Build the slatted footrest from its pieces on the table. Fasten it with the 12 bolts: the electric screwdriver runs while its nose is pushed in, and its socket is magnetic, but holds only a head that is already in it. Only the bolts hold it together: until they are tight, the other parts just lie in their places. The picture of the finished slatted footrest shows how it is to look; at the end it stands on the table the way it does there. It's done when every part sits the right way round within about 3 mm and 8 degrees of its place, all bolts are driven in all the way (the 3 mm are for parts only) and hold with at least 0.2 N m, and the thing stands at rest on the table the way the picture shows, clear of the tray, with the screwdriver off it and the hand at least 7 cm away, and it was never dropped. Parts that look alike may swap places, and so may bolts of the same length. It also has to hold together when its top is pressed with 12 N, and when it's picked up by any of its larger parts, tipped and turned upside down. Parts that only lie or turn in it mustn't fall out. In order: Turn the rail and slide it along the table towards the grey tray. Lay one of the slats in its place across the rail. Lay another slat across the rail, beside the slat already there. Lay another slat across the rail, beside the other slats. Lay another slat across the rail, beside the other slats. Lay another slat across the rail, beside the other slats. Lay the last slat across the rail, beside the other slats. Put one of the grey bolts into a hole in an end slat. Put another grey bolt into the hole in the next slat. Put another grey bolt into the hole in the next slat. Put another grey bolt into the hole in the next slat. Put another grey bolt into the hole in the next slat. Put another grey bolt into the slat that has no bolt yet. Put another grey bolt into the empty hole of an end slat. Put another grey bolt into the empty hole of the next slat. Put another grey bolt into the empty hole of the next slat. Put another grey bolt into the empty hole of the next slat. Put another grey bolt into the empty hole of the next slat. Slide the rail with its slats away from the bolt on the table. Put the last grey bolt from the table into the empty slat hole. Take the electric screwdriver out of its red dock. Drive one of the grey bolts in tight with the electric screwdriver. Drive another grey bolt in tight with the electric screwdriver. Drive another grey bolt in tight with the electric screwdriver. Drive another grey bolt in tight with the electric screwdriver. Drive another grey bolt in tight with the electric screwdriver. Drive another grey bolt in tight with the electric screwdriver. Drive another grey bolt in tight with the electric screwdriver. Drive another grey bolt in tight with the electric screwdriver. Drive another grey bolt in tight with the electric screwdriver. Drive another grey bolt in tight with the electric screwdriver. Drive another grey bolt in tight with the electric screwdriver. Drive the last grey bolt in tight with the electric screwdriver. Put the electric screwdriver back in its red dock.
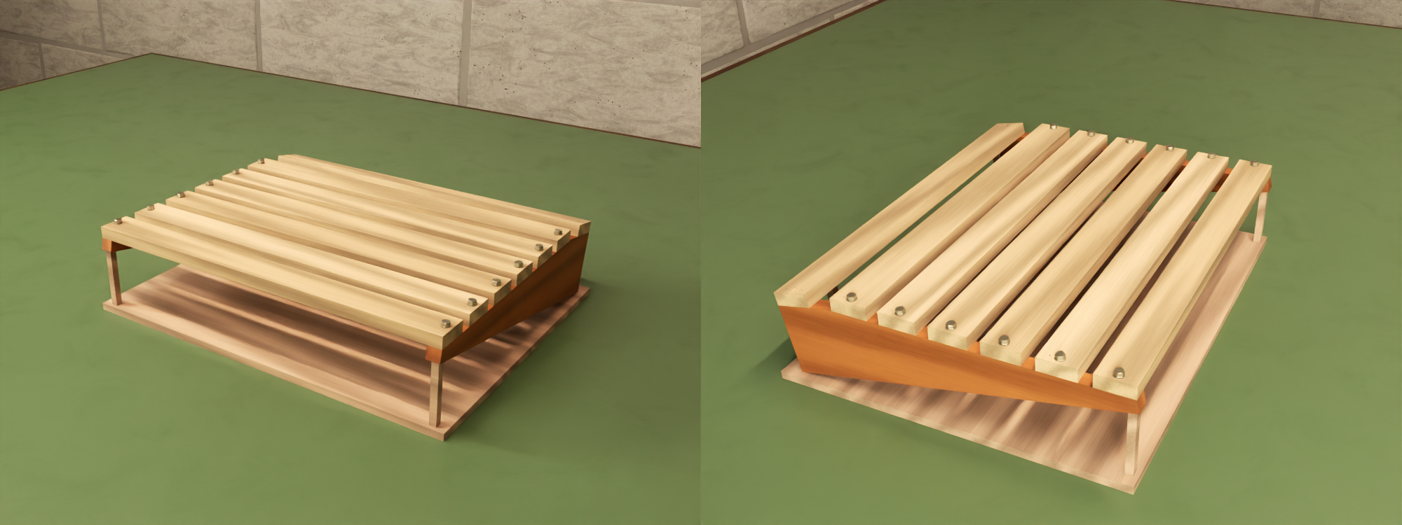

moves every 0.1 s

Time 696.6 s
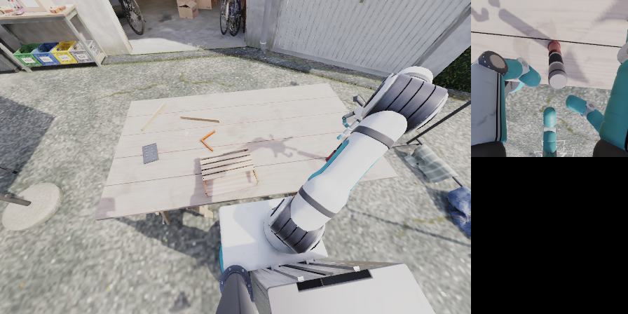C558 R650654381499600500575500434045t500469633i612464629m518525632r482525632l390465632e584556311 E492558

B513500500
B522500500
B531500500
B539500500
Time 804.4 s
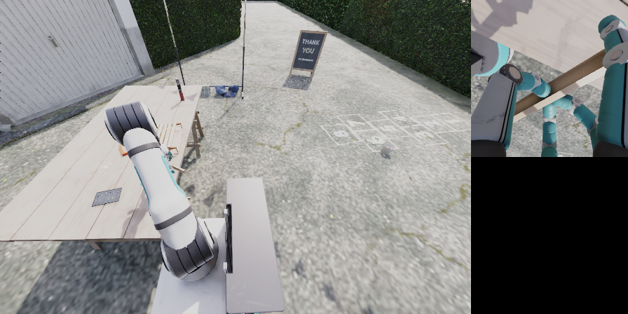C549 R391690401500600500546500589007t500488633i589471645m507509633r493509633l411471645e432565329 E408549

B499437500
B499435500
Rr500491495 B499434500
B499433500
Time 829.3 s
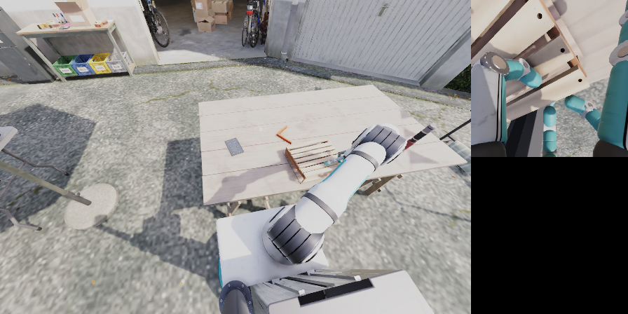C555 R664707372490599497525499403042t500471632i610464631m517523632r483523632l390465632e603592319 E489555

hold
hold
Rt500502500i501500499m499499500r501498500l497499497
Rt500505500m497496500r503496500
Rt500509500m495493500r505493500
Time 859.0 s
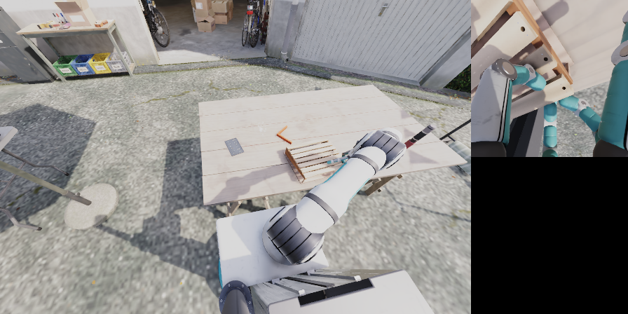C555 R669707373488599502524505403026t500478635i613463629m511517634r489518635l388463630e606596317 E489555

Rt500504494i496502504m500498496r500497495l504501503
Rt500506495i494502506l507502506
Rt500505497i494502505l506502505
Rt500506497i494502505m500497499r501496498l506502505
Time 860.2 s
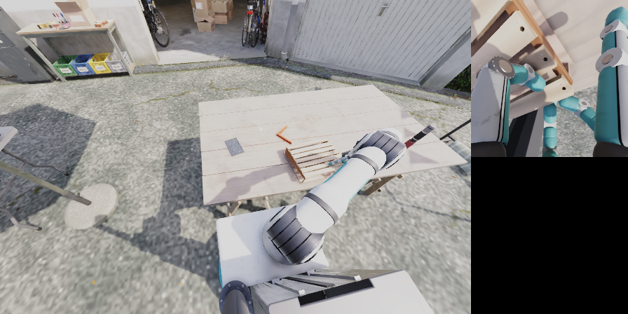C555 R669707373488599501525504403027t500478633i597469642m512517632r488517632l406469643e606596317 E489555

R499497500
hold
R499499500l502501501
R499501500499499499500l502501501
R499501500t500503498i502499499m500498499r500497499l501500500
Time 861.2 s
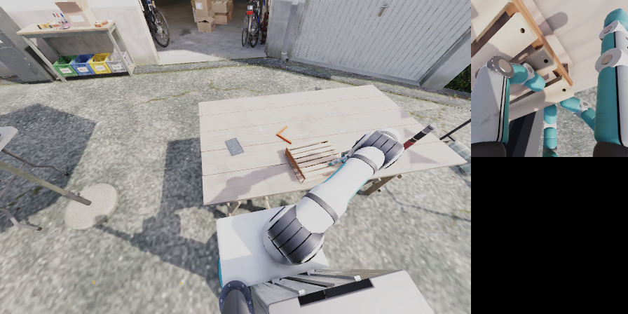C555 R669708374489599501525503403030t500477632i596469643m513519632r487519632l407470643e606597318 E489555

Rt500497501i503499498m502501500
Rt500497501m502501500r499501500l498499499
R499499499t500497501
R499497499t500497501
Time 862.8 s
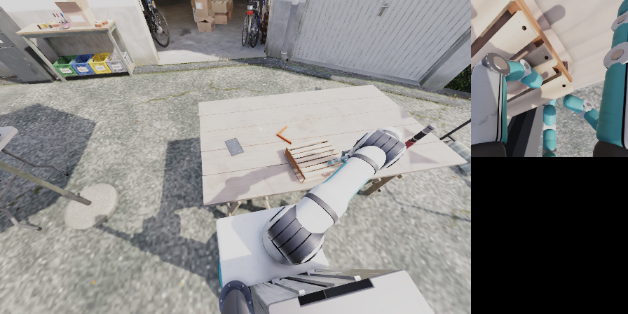C555 R669706373489599500525503403039t500472632i606466635m516522632r484522632l394465635e605595318 E489555

R496487499500498500500l494498495
R490481499500493499500t500498500i507498494
R481475498501485497500l496499496
R472470497501477496500i506498495
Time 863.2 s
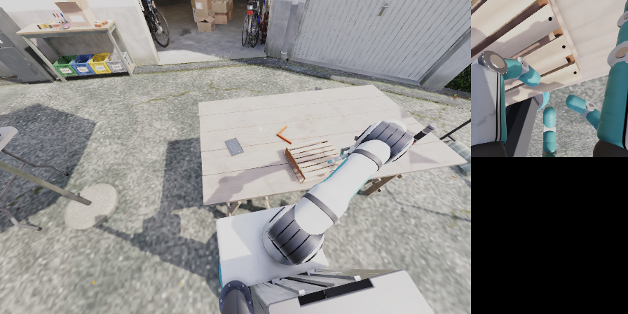C555 R664698373492600500540503408045t500469633i611464631m518524633r482525633l389464631e602586317 E489555

R467468496501472495500i503499497m500501500l498499498
R467470496501470495500l496499496
R471475496501474496500l496499496
R479483496501481497500
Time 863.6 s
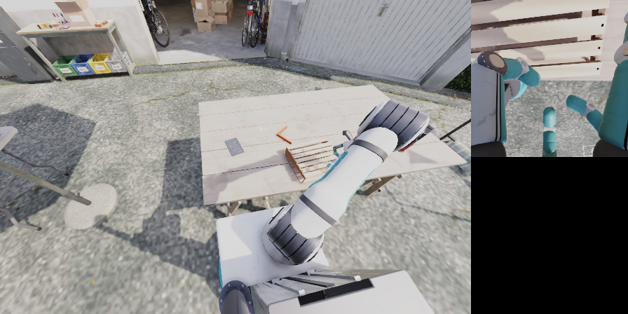C555 R652686372499600500573500431046t500469632i612463629m518525633r482525633l389464631e592568315 E489555

R488490497500489499500l497499497
R495495498500495500500
R499498499500499500500
Rl498499498
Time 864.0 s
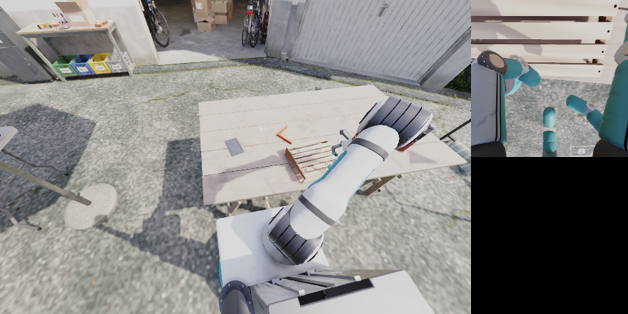C555 R650685372500600500577500437046t500469632i613463629m518525633r482525633l388464630e589564314 E489555

hold
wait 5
Rl501500500
hold
hold
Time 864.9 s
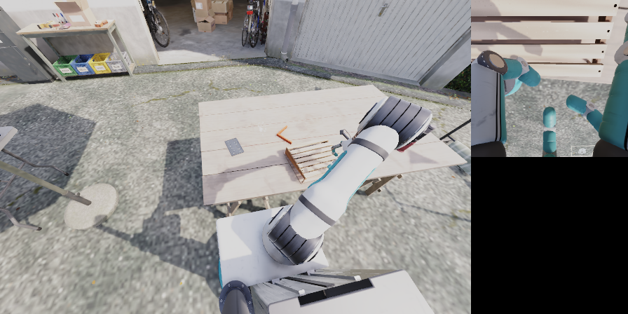C555 R650685372500600500577500436046t500469632i613463629m518525633r482525633l389464631e589565314 E489555

hold
Rl498499498
Rl498499498
hold
Rl496499496
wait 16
R502501499500503501500t500501500m499498500r501499500
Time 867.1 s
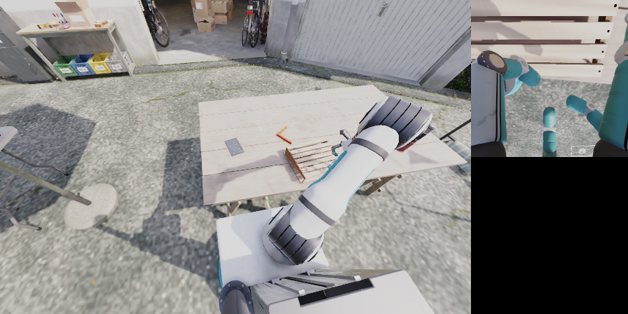C555 R650685372500600500577500436046t500469632i613463629m518525633r482525633l392465633e589565314 E489555

R509507500500509502500t500501500m499498499
R518516501500517503500t500502499i497501503m498497498r502497499l498499498
R529525501500526504500t500504497i494502505m497496497r503496497l501501501
R535530501500531506500i494502505l504501503
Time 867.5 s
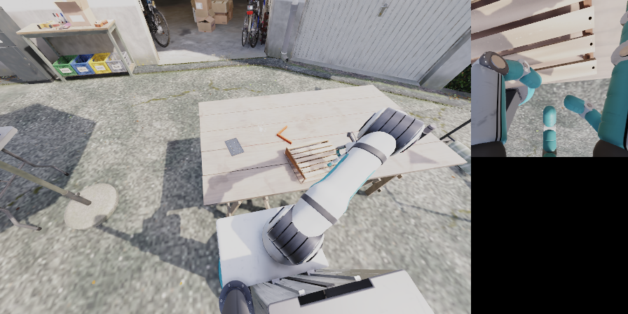C555 R660693373494600500555503416038t500472631i609465633m516522631r484522631l393465635e596574316 E489555

R534530501500531506500i494502505m498497499l505502504
R527527501499526504500t500498502i505498495m502502502r498502502l492497493
R516521499499516502500t500498503l490497491
R507515499500507501500l490497491
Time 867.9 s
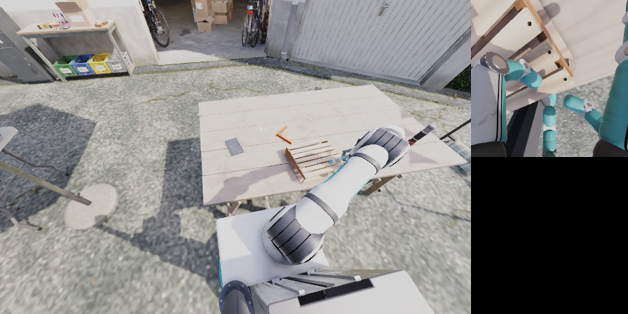C555 R669704373488599501526504403040t500471632i611464631m516522632r483522632l392465633e605593317 E489555

R502509499l494498494
R500505500l496499496
R499501500
hold
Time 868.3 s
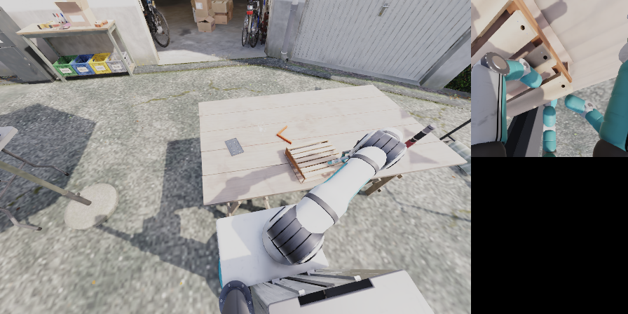C555 R669707373488599502525505403041t500471633i612463629m517523632r483523632l391465633e606596317 E489555

hold
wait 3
R500500499
R500502499
R500503499t500504500m498498500r502498500
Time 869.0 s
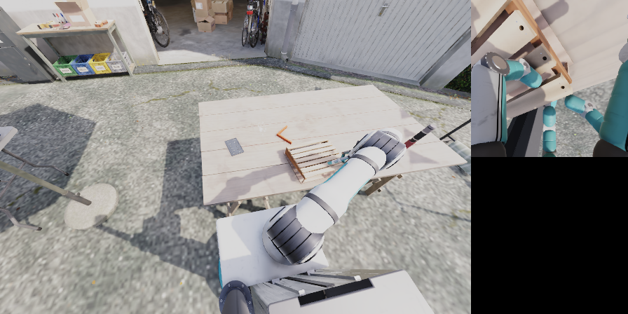C555 R670707373488599502525505403041t500471633i612463629m517523632r483523632l391465633e606596317 E489555

R499501499t500507500m496495500r504495500
Rt500510500m494492500r506493500
Rt500511500m493491500r506491500
Rt500500499m497496500r503495500
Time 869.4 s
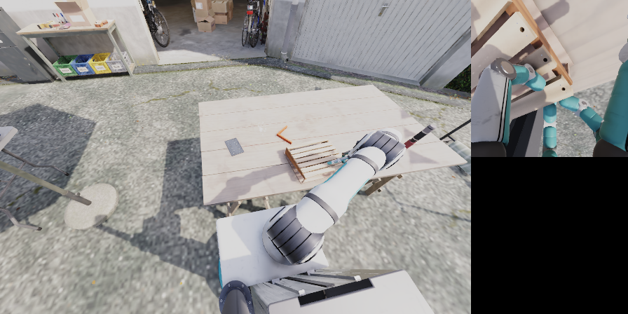C555 R670707373488599502525505403026t500479635i612463629m511517634r488518634l391465633e606596317 E489555

Rt500501497i499500501m501500498r500500498l497499497
Rt500503495i497501503m500499496r500498496l499500499
Rt500506496i495502505m500498497l503501502
Ri494502505l505501504
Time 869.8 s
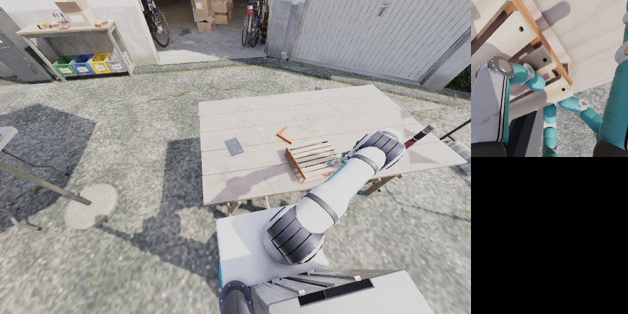C555 R669708373488599502525505403027t500478632i609464632m512517631r488517631l395466636e606596317 E489555

Rt500506497i494502505m499497499r501497499l505501503
Ri494502505l503501502
Ri494502504
Ri494502504r501496498
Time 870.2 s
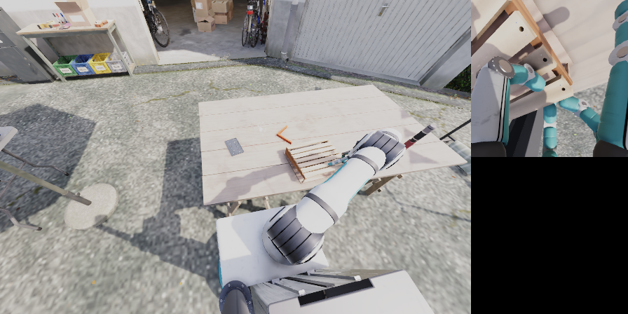C555 R670708373488599502525504403026t500478633i602467638m512516632r488517632l403469642e606596317 E489555

R500496498i494502504
R499495498i494502504l497499498
Ri493502504
Ri493502504m500497498
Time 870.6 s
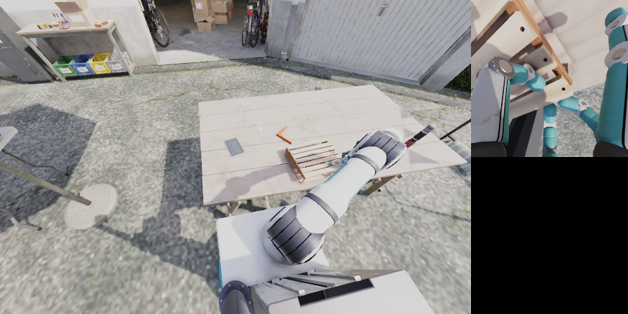C555 R669707373488599501525504403026t500478633i595469642m511517632r488517632l402468642e606596317 E489555

R500496500i494502503
R499497501i495502502
hold
R499499500m500496498r500495497
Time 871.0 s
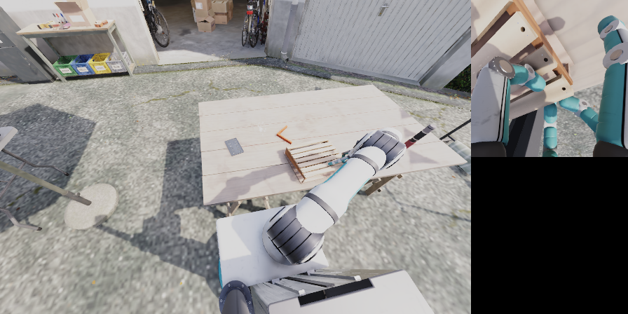C555 R669707373488599501525504403027t500478633i589471645m512517632r489518632l402468641e606596317 E489555

R499501500499500499500
R499501500t500503498m500498499r500497499l499500499
Rt500501500m499500500r500499500l499500500
Rt500499500m500501500r500500501
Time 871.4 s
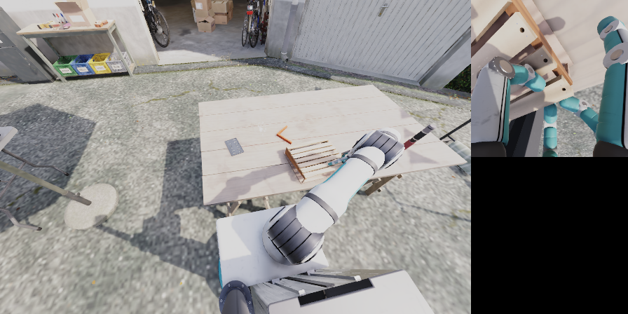C555 R670708374489599501525503403027t500478633i588471645m512518632r488518632l403469642e606597318 E489555

Rt500499500m501501500r500501500
Rt500498500r499501500
Rt500498500m502501500l501500501
Rt500496501i502499499m502501500r498502500l500500501
Rt500496501m502501500r499501500
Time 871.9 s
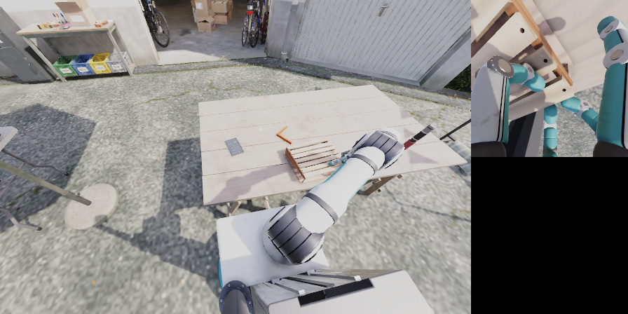C555 R669708374489599501525503403030t500477632i589471645m513519632r487520632l402468641e606597318 E489555

Rt500496501l499500499
R499496499t500496502
R498495500t500496502
R498496503i502500499l496499498
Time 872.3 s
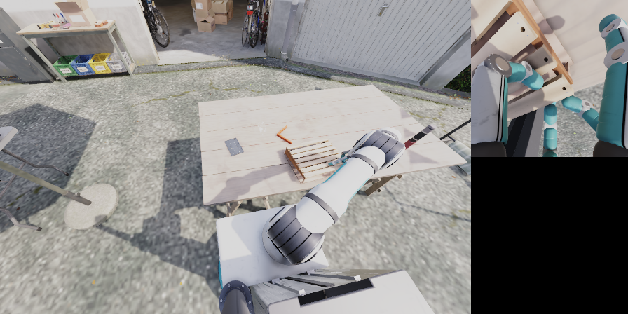C555 R669707374489599501525503403034t500474633i590470644m514520632r487520632l405469643e605596318 E489555

R498498503t500501500i512496494r499500500l491497494
Ri512496493l493497495
R500499499l492497494
R501499494m500498500
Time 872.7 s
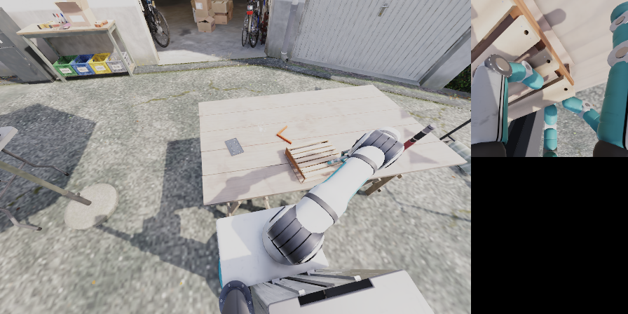C555 R669707374489599500525503403035t500474633i601467638m514521633r486521633l397467638e605596318 E489555

R501499492
Ri503499498m500499500l497499498
Rt500498500i505498496m501502500r499501500l496499497
R499497501t500498499i505498497l497499497
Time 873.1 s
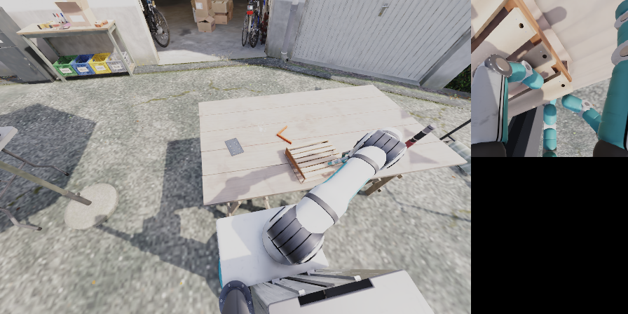C555 R670707373489599501525503403035t500474633i604466636m514520633r486521632l393465635e606595317 E489555

R499494502t500498499i504499497m502503500r498502500l497499497
R499491501t500496500i504499497m503504500r497504500l497499497
R497487499500498500500i504499497l497499497
R492481498500493499500l497499498
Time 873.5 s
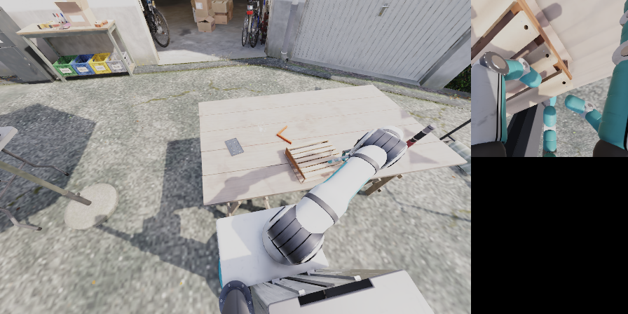C555 R669705373489599500525503403042t500471633i609464632m517524632r484523632l390464631e605594317 E489555

R484476498501486498500t500499500i502499498m501501500r499501500
R475472498501478496500i501500499
R468470497501472495500
R466470496501470495500i503499497
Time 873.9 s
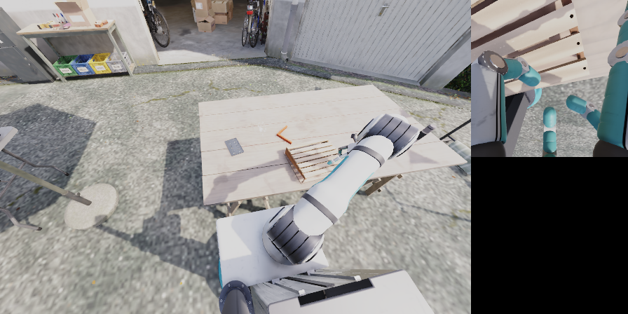C555 R662695373493600499548503413046t500469633i611464631m518525633r482525633l388464629e597577316 E489555

R470474496501473496500
R478481497501480497500
R487489498500488498500
R494495498500495499500
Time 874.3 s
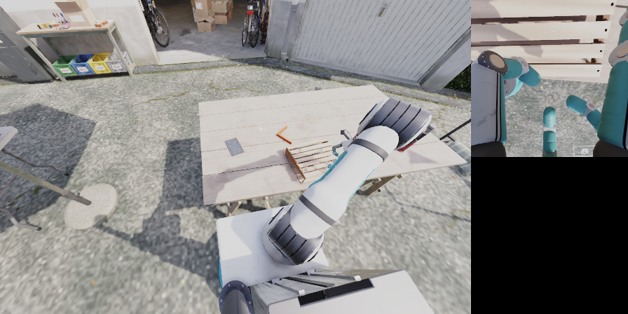C555 R651685372500600500577500436046t500469633i612464630m518525633r482525633l388464629e590565314 E489555

hold
hold
hold
hold
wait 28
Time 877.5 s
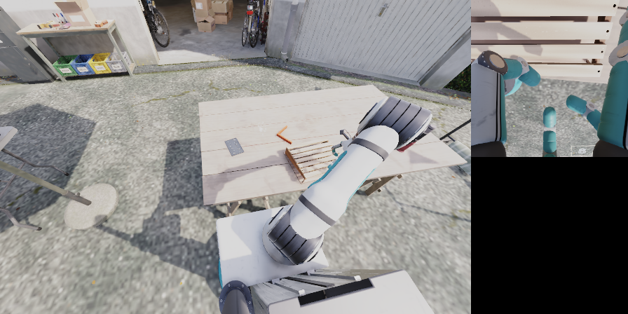C555 R650685372500600500577500436046t500469633i612464630m518525633r482525633l388464630e589565314 E489555

R502501499500502501500t500501500i501500499m499498500r501499500
R508507500500508502500t500500499m500499500
R517514500500516503500t500502499i499500500m498497499r502497499l503501502
R527523501500525504500t500504498i497501503m497496498r503496498l506502505
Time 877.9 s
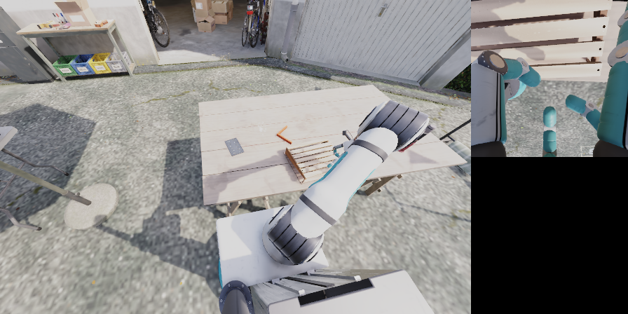C555 R654688372497600500569502428043t500470632i610464632m517524632r483524632l388464630e593570315 E489555

R533530501500531505500t500505498i494502505l506502505
R533532500500532506500i494502505m498497498r502497498l506502505
R528528500500527505500t500498502i505499496m502502502r498502502l495498496
R517521500500517503500t500497502m502503502
